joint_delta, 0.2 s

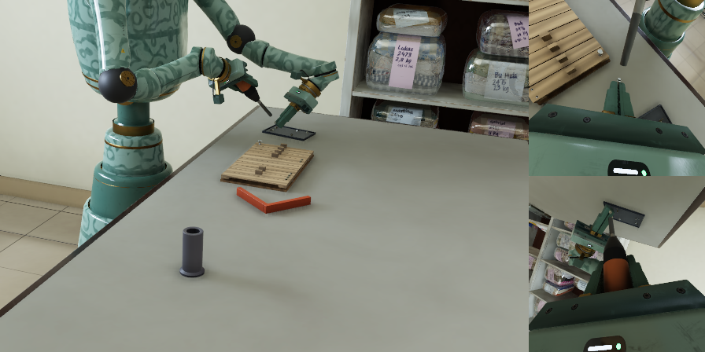R joints 21 31 -62 121 33 -43 -17, 342 52 185, 39 81 -44, -84 12 -52, 37. L joints 42 -2 -4 44 92 -147 108, 431 119 66, -52 -46 -72, -65 76 -1, 2. Torso joints 399. Base. Camera 902 -1881 643, -23 91 -34, 96 27 6

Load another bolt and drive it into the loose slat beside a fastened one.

R504495497486501507496463 L499500500502502498502498
